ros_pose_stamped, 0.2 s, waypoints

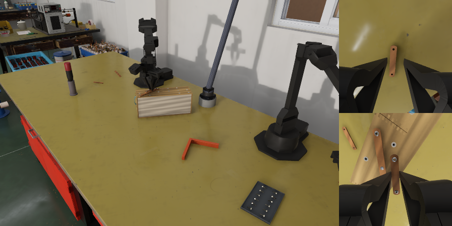R 327 -103 160, 1 2 -100, -5 100 2, 12. L 119 741 39, -1 1 -100, -59 81 1, 28. Camera 1002 781 664, -58 -64 -50, -74 67 1
right_pose: {position: {x: 0.3267, y: -0.1034, z: 0.1599}, orientation: {x: -0.024, y: 1.000, z: 0.012, w: 0.006}}
right_gripper: {position: 0.0118}
left_pose: {position: {x: 0.1193, y: 0.7412, z: 0.0386}, orientation: {x: 0.309, y: -0.951, z: -0.004, w: 0.002}}
left_gripper: {position: 0.0279}

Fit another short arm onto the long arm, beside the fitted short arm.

right_pose: {position: {x: 0.3263, y: -0.1036, z: 0.1600}, orientation: {x: -0.024, y: 1.000, z: 0.012, w: 0.006}}
right_gripper: {position: 0.0082}
left_pose: {position: {x: 0.1189, y: 0.7408, z: 0.0376}, orientation: {x: 0.309, y: -0.951, z: -0.003, w: 0.002}}
